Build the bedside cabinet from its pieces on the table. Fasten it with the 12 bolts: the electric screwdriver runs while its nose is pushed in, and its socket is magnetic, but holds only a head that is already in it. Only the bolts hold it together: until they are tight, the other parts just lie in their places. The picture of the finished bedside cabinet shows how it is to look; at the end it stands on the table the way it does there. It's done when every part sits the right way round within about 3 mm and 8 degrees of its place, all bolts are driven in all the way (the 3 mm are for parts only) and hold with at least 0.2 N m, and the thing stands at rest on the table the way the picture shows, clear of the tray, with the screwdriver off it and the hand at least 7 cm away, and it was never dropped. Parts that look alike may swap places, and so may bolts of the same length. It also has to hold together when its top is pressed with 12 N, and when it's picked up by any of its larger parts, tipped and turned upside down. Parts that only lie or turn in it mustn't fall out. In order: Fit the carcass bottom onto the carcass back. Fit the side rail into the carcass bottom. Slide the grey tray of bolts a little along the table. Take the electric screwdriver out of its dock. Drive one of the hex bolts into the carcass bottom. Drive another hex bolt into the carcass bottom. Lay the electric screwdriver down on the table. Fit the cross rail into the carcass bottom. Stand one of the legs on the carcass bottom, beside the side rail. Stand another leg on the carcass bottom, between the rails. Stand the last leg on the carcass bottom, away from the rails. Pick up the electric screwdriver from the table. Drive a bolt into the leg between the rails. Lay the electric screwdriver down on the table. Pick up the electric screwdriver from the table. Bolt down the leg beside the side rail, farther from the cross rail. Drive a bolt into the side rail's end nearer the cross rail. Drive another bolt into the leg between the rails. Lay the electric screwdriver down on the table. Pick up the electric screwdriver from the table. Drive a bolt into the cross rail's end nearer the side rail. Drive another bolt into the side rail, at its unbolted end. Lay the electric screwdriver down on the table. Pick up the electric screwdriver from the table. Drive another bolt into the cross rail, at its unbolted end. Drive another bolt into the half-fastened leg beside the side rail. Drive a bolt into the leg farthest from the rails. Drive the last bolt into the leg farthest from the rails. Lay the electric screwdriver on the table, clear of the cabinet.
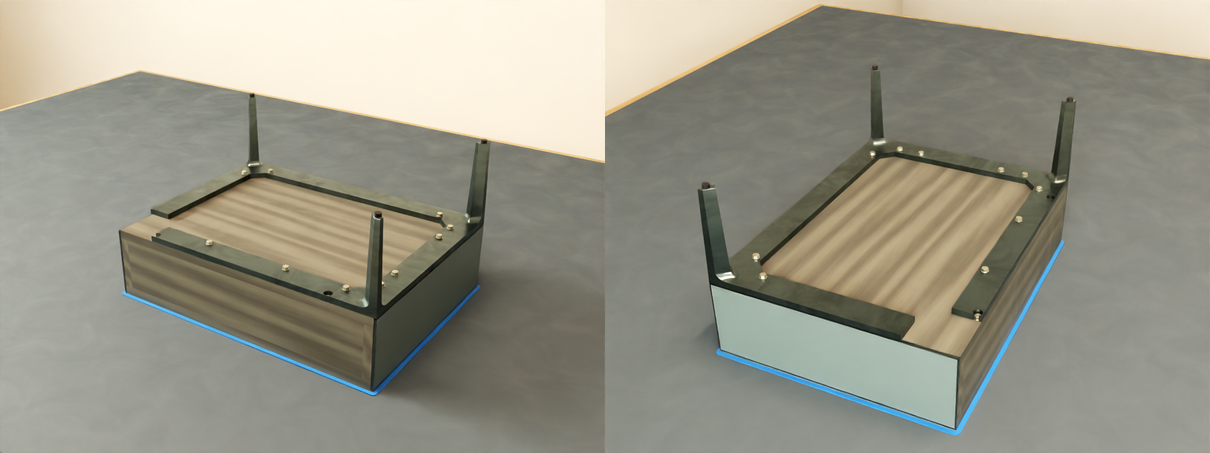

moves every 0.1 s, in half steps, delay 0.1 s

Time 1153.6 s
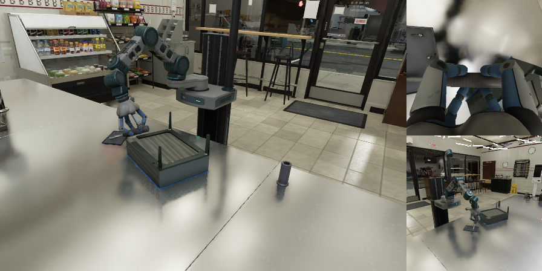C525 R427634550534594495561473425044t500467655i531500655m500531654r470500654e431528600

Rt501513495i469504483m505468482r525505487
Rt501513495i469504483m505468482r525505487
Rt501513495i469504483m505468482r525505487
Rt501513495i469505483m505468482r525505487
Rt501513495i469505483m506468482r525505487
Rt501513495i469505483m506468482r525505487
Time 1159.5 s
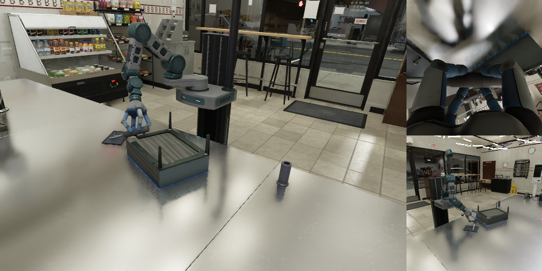C525 R427634550518567428544429445044t500467655i531500655m500531654r470500654e419525617

Rt501513495i469505483m507469483r523505489
Rt501513495i469505483m507469483r523505489
Rt501513495i469505483m507470483r523505489
Rt501513495i469505483m507470483r523505489
Rt501513495i469505483m507470483r523505489
Rt501513495i469505483m507469483r523505489
Rt501513495i469505483m507469483r523505489
Rt501513495i469505483m507470483r523505489
Rt501513495i469505483m507470484r523505489
Rt501513495i469505483m507470483r523505489
R503500501502500499500t501513495i469505483m507469483r523505489
R503498501508496498500t501513495i469505483m507469483r523505489
R504498503513494498500t501513495i469505483m508469483r522505489
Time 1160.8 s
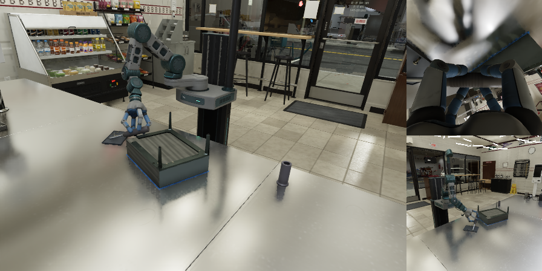C525 R427634550519569430545431444044t500468655i531500655m500531654r470500654e421524617

R501498502515494499500t501513495i469505482m508470483r522505489
R498498501517494498500t501513496i469505483m508470484r522505490
R498498496517494498500t501513496i469505483m508470484r522505490
R498498496517494498500t501513496i469505483m508470484r522505490
R499498498516494496500t501513495i469505483m508470483r522505489
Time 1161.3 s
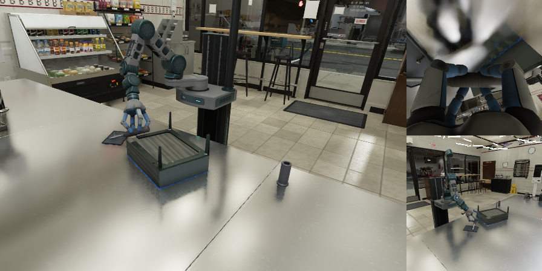C525 R427634550523579443548439436044t500467655i531500655m500531654r469500654e426521615

R499498498514494497500t501513495i469505483m508471484r522505489
Rt501513495i469505483m508469483r522505489
Rt501513495i469505483m508470484r522505490
Rt501513495i469505483m508470484r522505490
Rt501513495i469505483m508471484r522505490
Rt501513495i469505483m508470484r522505490
Rt501513495i469505483m508470484r522505490
Rt501513495i469505483m508470484r522505490
Rt501513495i469505483m508470484r522505490
Rt501513495i469505483m508471484r522505490
Rt501513495i469505483m508471484r522505490
Rt501513495i469505483m508470484r522505490
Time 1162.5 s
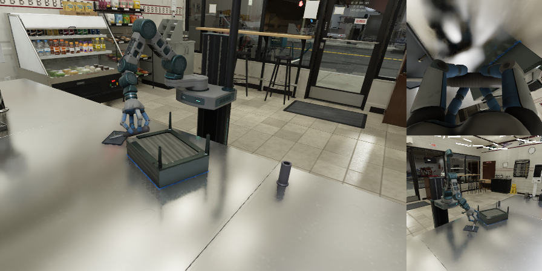C525 R427634550525582448549443434044t500468655i531500655m500531654r469500654e427520614

Rt501513495i469505483m508470484r522505490
R498498501504500498500t501513495i469505483m508470484r522505490
R496498497510498497500t501513495i469505483m508471484r522505490
R496498496514496497500t501513495i469505483m508470484r522505490
R496500496515494499500t501513495i469505483m508470484r522505490
R497500499515494499500t501513495i469505483m508470484r522505490
R497498499517494498500t501513495i469505483m508470484r522505490
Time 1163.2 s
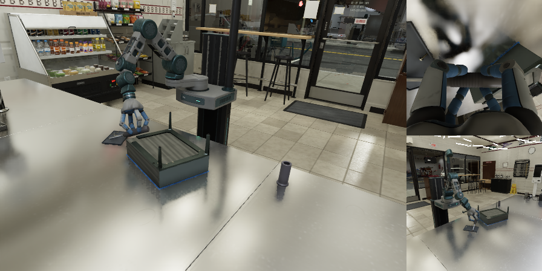C525 R427634550528586458550450430044t500468655i531500655m500531654r469500654e429521611

R497498499517494498500t501513495i469505483m508470484r522505490
R497498499517494498500t501513495i469505483m508471485r522505490
R499498498513496498500t501513495i469505483m508471484r522505490
R499498498508498498500t501513495i469505483m508470484r522505490
Rt501513495i469505483m508471484r522505490
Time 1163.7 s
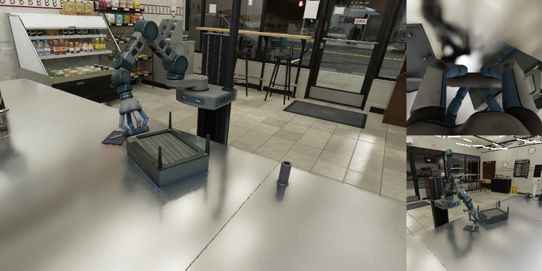C525 R427634550531591471553458426044t500468655i531500655m500531654r469500654e430522608

R498498501t501513495i469505483m508471485r521505490
Rt501513495i469505483m508471485r521505490
Rt501513495i469505483m508471485r521505490
Rt501513495i469505483m508471485r521505490
Rt501513495i469505483m509471485r521505490
Rt501513495i469505483m509471485r521505490
Rt501513495i469505483m509471485r521505490
Rt501513495i469505483m509471485r521505490
Rt501513495i469505483m509471485r521505490
Rt501513495i469505483m509471485r521505490
R500498500t501513495i469505483m509471485r521505490
R503496501500498500500t501513495i469505483m509471485r521505490
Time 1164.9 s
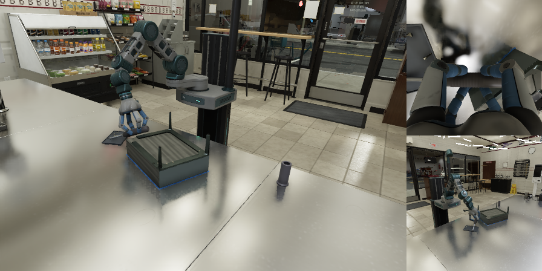C525 R426634550531591473553459426044t500468655i531500655m500531654r469500654e430522608

R507492501t501513495i469505483m509471485r521505491
R510488502498498501500t501513495i469505483m509471485r521505491
R513484500499500503500t501513495i469505483m509471485r521505490
R517482498500500504500t501513495i469505483m509471485r521505490
R521484498t501513495i469505483m509471485r521505490
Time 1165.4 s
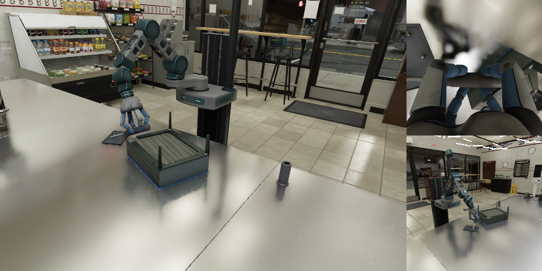C525 R429631550530591472554460426044t500468655i531500655m500531654r469500654e433519608

R521486498500500504500t501513495i469505483m509471485r521505490
R520490499t501513495i469505483m509471485r521505490
R515492499502500504500t501513495i469505483m509471485r521505490
R509496500t501513495i469505483m509471485r521505490
Rt501513495i469505483m509471485r521505490
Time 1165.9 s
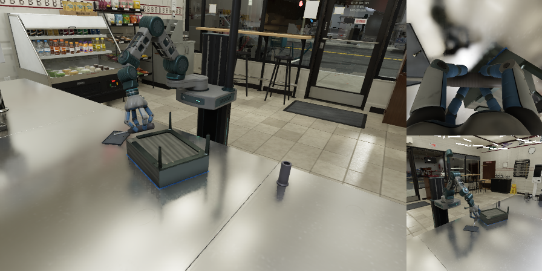C525 R433629549528592473555462426044t500468655i531500655m500531654r469500654e437517609

R500498500t501513495i469505483m509471485r521505490
Rt501513495i469505483m509471485r521505490
Rt501513495i469505483m509471485r521505490
Rt501513495i469505483m509471485r521505490
Rt501513495i469505483m509471485r521506490
Rt501513495i469505483m509471485r521506490
Rt501513495i469505483m509471485r521506490
Rt501513495i469505483m509471485r521506490
Rt501513495i469505483m509471485r521506490
Rt501513495i469505483m509471485r521506490
Rt501513495i469505483m509471485r521506490
Rt501513495i469505483m509471485r521506490
Rt501513495i469505483m509471485r521506490
Rt501513495i469505483m509471485r521506490
Rt501513495i469505483m509471485r521506490
Rt501513494i469505482m509472485r521506490
Rt501513494i469505482m509472485r521506490
Rt501513495i469505483m509472485r521506490
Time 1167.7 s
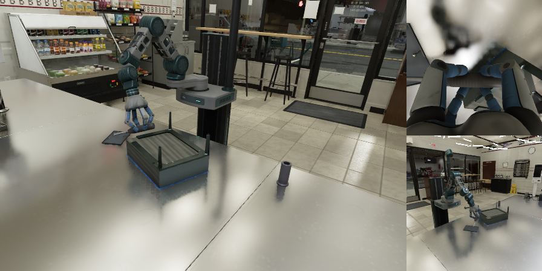C525 R434629549528592473555462426044t500468655i531500654m500531654r469500654e438516608

Rt501513495i469505483m509471485r521506490
Rt501513495i469505483m509471485r521506490
Rt501513495i469505483m509471485r521506490
Rt501513495i469505483m509472485r521506490
Rt501513495i469505483m509472485r521506490
Rt501513495i469505483m509472485r521506490
Rt501513495i469505483m509472485r521506490
Rt501513495i469505483m509472485r521506490
Rt501513495i469505483m509472485r521506490
Rt501513495i469505483m509472485r521506490
Rt501513495i469505483m509472485r521506490
Rt501513495i469505483m509472485r521506490
R501498502t501513495i469505483m510472485r521506490
R500496509503498501500t501513495i469505483m510472485r521506490
R500496518505494502500t501513495i469505483m510472485r521506490
R503496528510490502500t501513495i469505483m510472485r521506490
R504496540515488499500t501513495i469505483m510472485r521506490
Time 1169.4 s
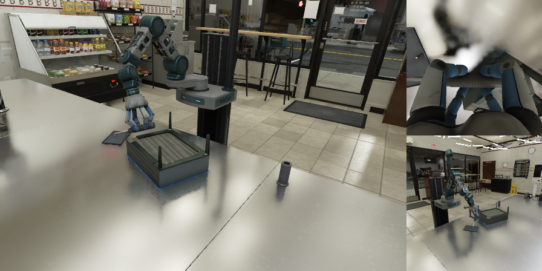C525 R434629553528593478559465427044t500468655i531500654m500531654r469500654e438516609

R503496552521486498500t501513495i469505483m510472485r521506490
R505498560526482498500t501513495i469505483m510472485r521506490
R508498565526480498500t501513495i469505483m510472485r521506490
R508498565526478498500t501513495i469505483m510472485r521506490
R509500563526480498500t501513495i469505483m510472485r521506490
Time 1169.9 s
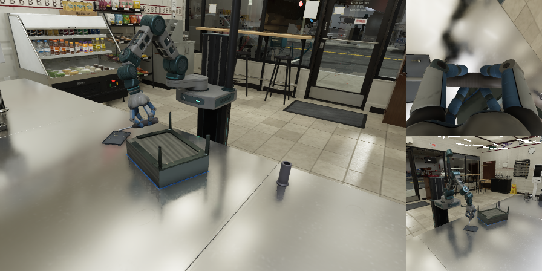C525 R436629568532595500568477430044t500468655i531500654m500531654r469500654e439515610

R509504554523484497500t501513495i469505483m510472485r521506490
R507508541517488498500t501513495i469505483m510472485r521506490
R503508530513492498500t501513495i469505483m510472485r521506490
R502506517t501513495i469505483m510472485r521506490
R501506506503498501500t501513495i469505483m510472485r521506490
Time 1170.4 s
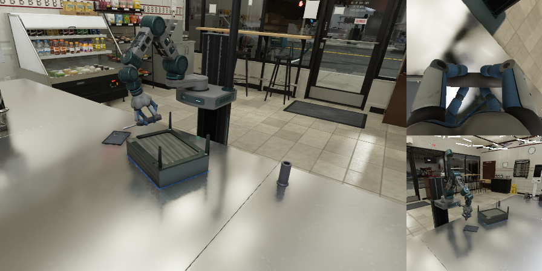C525 R437631580533592519576486436044t500468655i531500654m500531654r469500654e439516608

Rt501513495i469505483m510472485r521506490
Rt501512495i469505483m510472485r521506490
Rt501512495i469505483m510472485r521506490
R500498500500500500500t501512495i469505483m510472485r521506490
Rt501513495i469505483m510472485r520506490
Rt501512495i469505483m510472485r520506490
Rt501512495i469505483m510472485r521506490
Rt501512495i469505483m510472485r520506490
Rt501512495i469505483m510472485r520506490
Rt501512495i469505483m510472485r520506490
Rt501512495i469505483m510472485r520506490
Rt501512495i469505483m510472485r520506490
Rt501512495i469505483m510472485r520506490
Rt501512495i469506483m510472485r520506490
Rt501512496i469506483m510472486r520506491
Rt501512496i469506483m510472486r520506491
Rt501512495i469506483m510472485r520506490
R496496500t501512495i469506483m510472485r520506490
R470494502500498496500t501512495i469506483m510472485r520506490
